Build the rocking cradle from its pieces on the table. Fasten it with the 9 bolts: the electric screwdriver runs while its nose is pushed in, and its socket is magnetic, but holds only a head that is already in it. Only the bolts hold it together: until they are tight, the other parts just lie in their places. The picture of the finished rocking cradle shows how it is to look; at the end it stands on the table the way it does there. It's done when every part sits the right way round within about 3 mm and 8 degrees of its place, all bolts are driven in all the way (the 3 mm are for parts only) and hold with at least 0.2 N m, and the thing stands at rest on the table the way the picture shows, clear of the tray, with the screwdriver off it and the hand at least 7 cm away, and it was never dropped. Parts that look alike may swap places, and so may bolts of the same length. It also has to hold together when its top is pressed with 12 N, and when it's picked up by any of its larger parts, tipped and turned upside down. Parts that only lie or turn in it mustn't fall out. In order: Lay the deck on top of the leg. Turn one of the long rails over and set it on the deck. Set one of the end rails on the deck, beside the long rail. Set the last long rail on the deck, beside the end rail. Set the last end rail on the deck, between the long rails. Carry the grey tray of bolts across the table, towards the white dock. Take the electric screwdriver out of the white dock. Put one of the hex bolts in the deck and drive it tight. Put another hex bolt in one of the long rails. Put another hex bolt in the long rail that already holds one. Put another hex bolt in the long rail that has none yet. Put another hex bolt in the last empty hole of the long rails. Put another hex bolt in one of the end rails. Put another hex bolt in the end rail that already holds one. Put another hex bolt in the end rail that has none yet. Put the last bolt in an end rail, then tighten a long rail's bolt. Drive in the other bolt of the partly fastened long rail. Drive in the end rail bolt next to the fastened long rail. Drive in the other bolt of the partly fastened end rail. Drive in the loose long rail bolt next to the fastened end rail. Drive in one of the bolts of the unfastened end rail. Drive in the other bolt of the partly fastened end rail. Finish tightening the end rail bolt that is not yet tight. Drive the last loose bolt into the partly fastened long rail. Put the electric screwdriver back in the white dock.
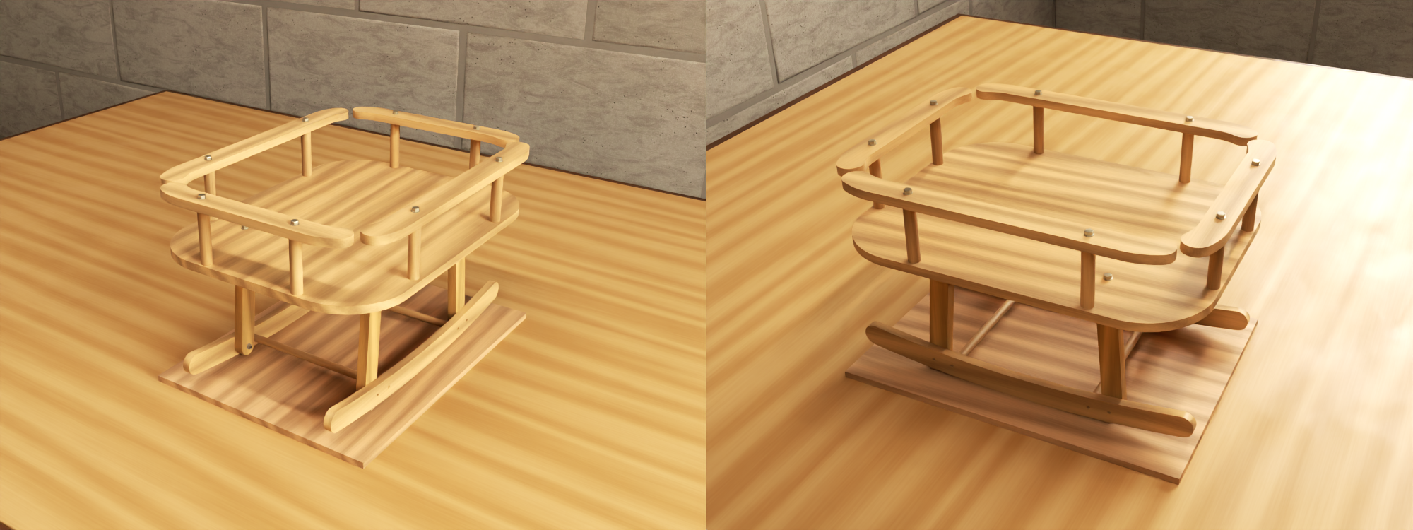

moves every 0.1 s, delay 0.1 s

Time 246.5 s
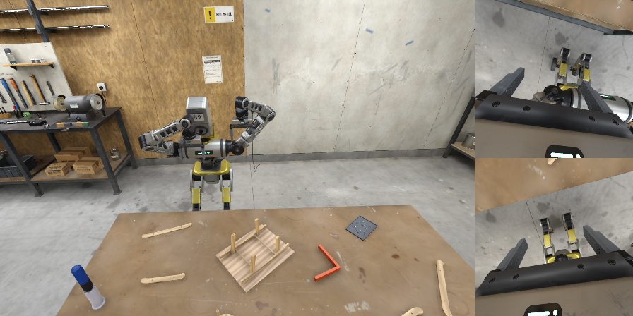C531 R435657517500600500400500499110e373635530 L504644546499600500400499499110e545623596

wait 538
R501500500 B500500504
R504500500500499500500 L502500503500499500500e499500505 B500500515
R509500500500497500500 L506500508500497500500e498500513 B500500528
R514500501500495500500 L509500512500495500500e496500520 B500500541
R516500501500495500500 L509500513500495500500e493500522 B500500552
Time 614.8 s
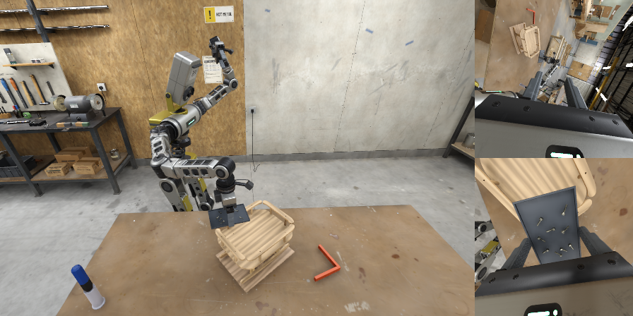C531 R483658407500600500521500402096e425618441 L483545585523543413512410458044e486587657

R493497498500501500500 B500500424
R497496500 L499499500 B500500425
R501496501 L499499502 B500500428
R505496502500499500500 L500500504500499499500 B500500434
R511496503500498500500 L500500507500498499500 B500500440
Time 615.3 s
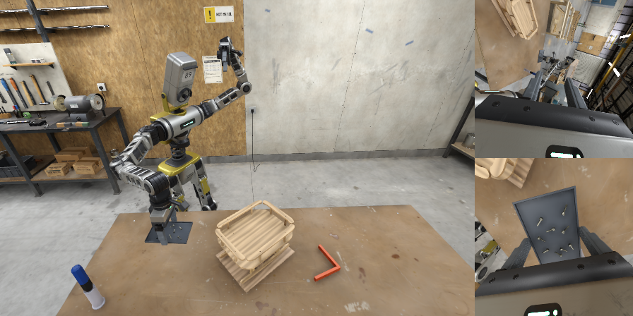C531 R432659390500600500491500400096e385618440 L484545560497543410499410457044e509587629

R516496504500497500500 L500500509500497500500 B500500448
R519496504500497500500 L501500510500497500500 B500500456
R522496504500497500500 L502500511500497500500 B500500466
R525496504499496500500 L502500513500496500500 B500500477
R528496504499495500500 L502500515500495500500 B500500488
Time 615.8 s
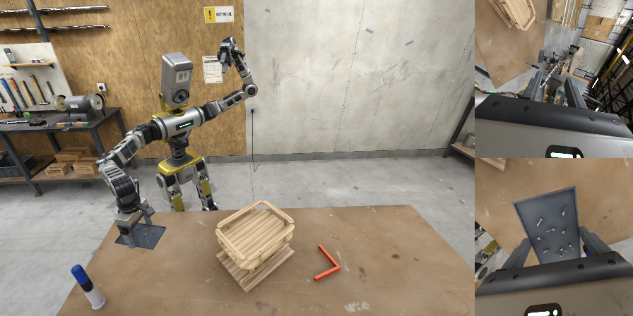C531 R411659388500600500480500402096e368618445 L483545551486543411493410457044e518587611

R529496504500495500500 L502500515500495500500
R526496503500496500500 L502500513500496500500
R518497502 L501500509
R508497502500499500500 L500500505500499500500
R503497501
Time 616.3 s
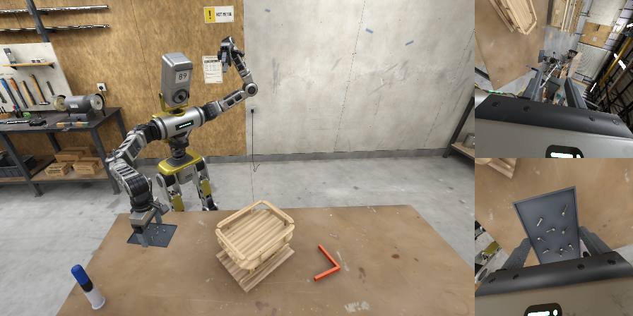C531 R422659389500600500485500401096e378617445 L484545556491543410495410457044e518587612

hold
R500496501
hold
hold
hold
hold
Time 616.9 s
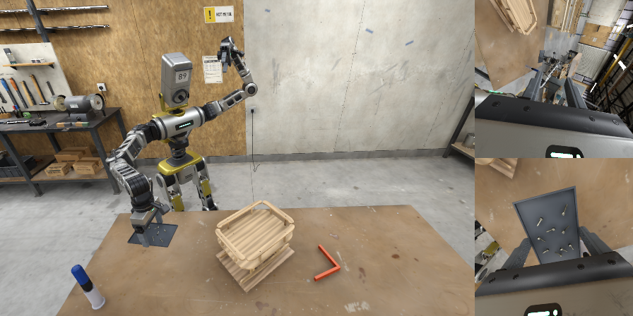C531 R422658389500600500486500401096e379616445 L484545556492543410496410457044e518587612

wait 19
R500497502
R500500505500497500500
R500505510500494500500
R500511517500490500500
R501517523500487500500
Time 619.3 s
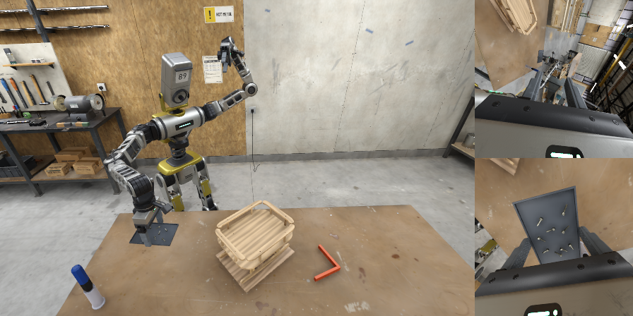C531 R422661392500600500492500400096e376618445 L484545556492543410496410457044e518587612

R501522529500483500500
R501524532500481500500
R500525534501480500500
R499526536501480500500
R498527536500481500500
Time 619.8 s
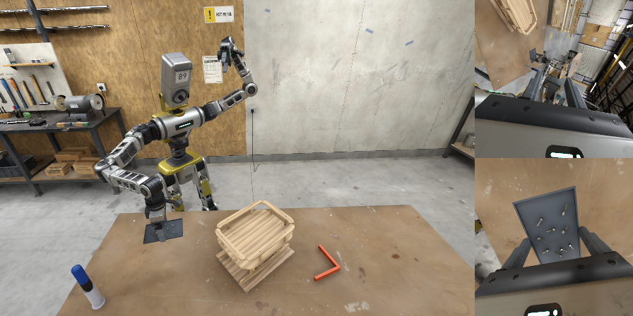C531 R423676409500600500527500404096e363625446 L484545556492543410496410457044e518587612

R497526534500481500500
R497525533500481500500
R498525533500481500500
R498527534501480500500
R497528534501480500500
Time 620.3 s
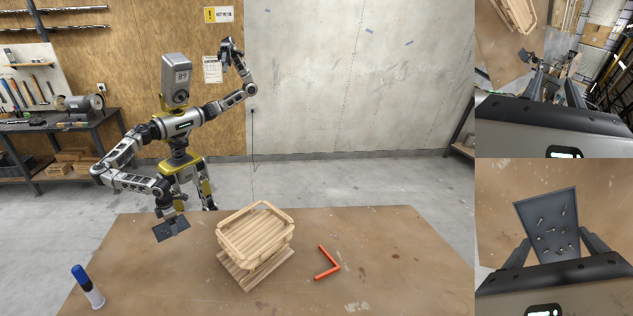C531 R423692428500600499560500420096e354631449 L483545556492543410496410457044e518587612

R496527535500481500500
R495525535500481500500
R493525536500481500500
R492524536500481500500
R493524535500481500500
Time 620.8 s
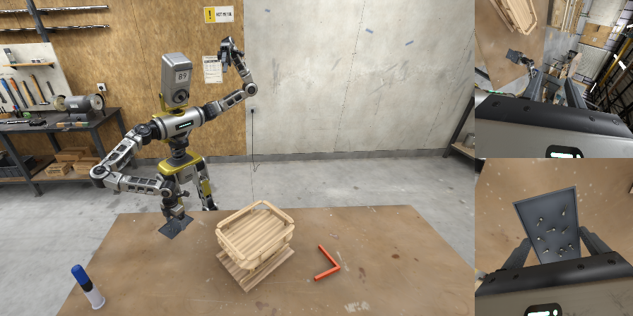C531 R420709447500600499586499448096e350636451 L484545556492543410496410457044e518587612

R495524533500483500500
R496523528501486500500e504508501
R496522521501489500500
R497521511500493500500
R498518504500497500500
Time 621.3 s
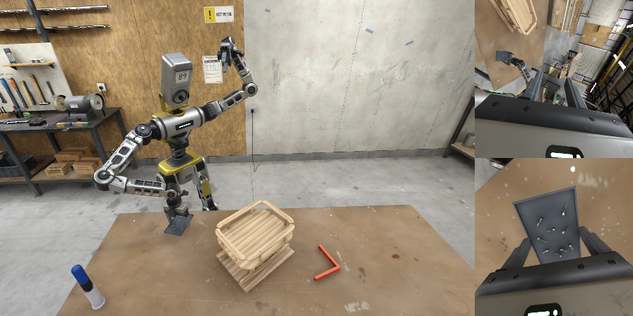C531 R418723462500600500597500474096e351641452 L484545556492543410496410457044e518587612

R499512501
R500506501
R500501501
R500498501
hold
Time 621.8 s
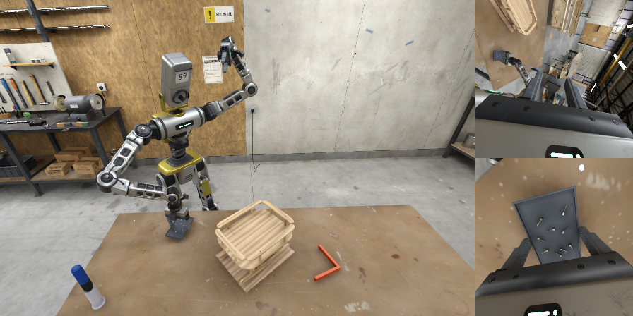C531 R418729463500600500597500475096e352644453 L483545556492543410496410457044e518587612

R500497500
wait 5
R500498500
R500500500
R500502501
R500503501
R501504501
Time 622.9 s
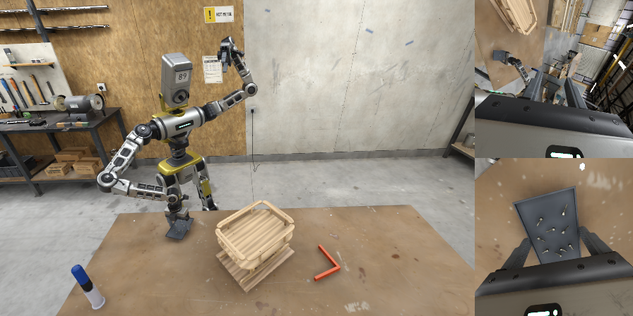C531 R418730463500600500597500475096e352645453 L483545556492543410496410457044e518587612

R501503501
R500502501
R499501500
R500501500
R500500500
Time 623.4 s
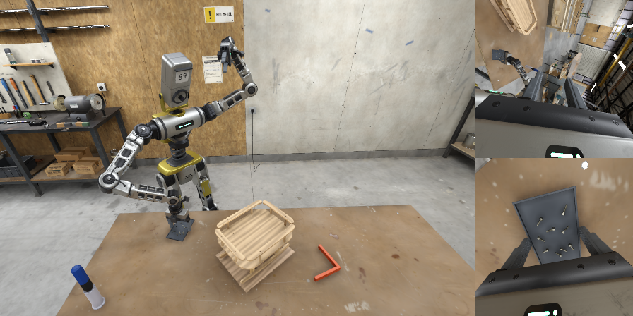C531 R418734463500600500597500475096e353646453 L484545556492543410496410457044e518587612

hold
hold
R500500500500500500514
hold
hold
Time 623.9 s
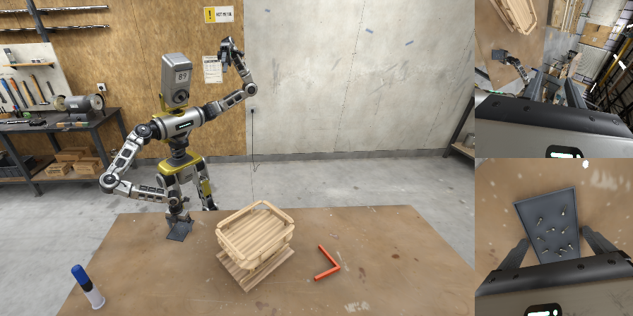C531 R418734463500600500597500475110e354647453 L483545556492543410496410457044e518587612

hold
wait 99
R500499500
R500495501
R500490501500499500500
R499484499500498501500
